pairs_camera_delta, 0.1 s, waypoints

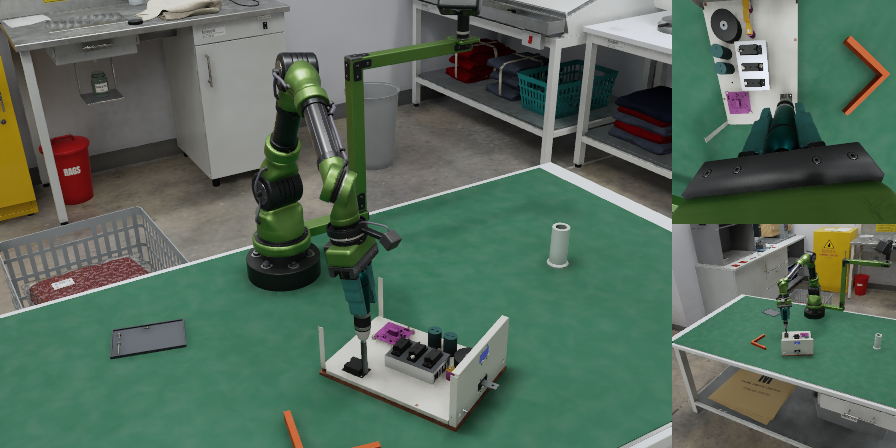R 47 135 1327, 20 90 38, -46 43 -78, 32. Camera 905, -4 -89 -46

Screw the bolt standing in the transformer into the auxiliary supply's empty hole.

position x=+0 y=+4 z=+3 rotation rx=+0.3 ry=-0.2 rz=+0.3 grip=-32
